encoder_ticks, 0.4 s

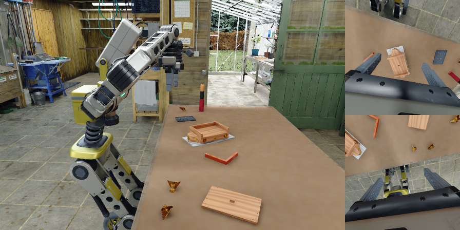R joints 132 39 -88 93 -53 115 -118, 363 -177 439, 0 0 -100, 0 -100 0, 110. L joints 133 54 -100 104 121 -108 56, 369 242 368, 0 0 -100, -4 100 0, 110. Torso joints 357. Base. Camera 436 -1165 646, -6 94 -32, 100 6 0
3552,2497,1045,3101,1440,3358,705,110,3558,2657,914,3232,3428,823,2681,110,357,0,0,2048

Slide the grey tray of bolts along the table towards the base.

3553,2496,1045,3101,1439,3358,705,110,3501,2803,854,3264,3306,857,2575,110,357,0,0,2048
